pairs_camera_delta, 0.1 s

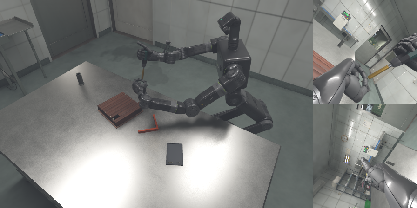R -119 -319 1318, -73 22 -64, -66 -44 61, 0, tips 65 95 80, 22 43 70, 5 42 70, -12 39 69, -29 46 72. L -97 -167 1455, 35 -58 74, 93 29 -21, 0, tips 18 -39 106, 19 -52 108, 7 -45 64, -10 -43 57, -22 -41 52. Base. Camera 1059, 1 -73 -68

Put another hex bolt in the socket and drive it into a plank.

R: position x=+0 y=+0 z=+0 rotation rx=+0.1 ry=+0.1 rz=-0.1 thumb thumb_x=-1 thumb_y=+0 thumb_z=+0 index index_x=+0 index_y=+1 index_z=-3 middle middle_x=+0 middle_y=+2 middle_z=-3 ring ring_x=+0 ring_y=+0 ring_z=-4 little little_x=+0 little_y=+0 little_z=-1 | L: position x=+2 y=-3 z=-1 thumb thumb_x=+0 thumb_y=-2 thumb_z=-1 index index_x=+1 index_y=+4 index_z=-3 middle middle_x=+0 middle_y=+0 middle_z=+0 ring ring_x=+0 ring_y=+0 ring_z=-1 little little_x=+0 little_y=+1 little_z=-1 | base forward=+0 left=+0 turn_left=+0.0
